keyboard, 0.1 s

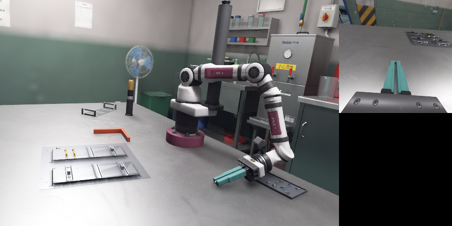R 186 359 722, -89 31 -34, -36 0 93, 4. Camera 376, 2 22 98, 100 -10 0

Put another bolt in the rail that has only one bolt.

> a3 r5 w1 i1 e1 x4
